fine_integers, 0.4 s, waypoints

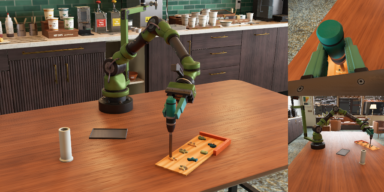R 391 -456 177, -14 -84 -52, -99 17 -1, 33. Camera 664 -1599 605, -29 91 -30, 95 31 0
39074,-45568,17661,14392,-17158,8133,3253

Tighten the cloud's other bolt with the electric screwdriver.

39020,-45490,17153,14438,-17201,8043,0
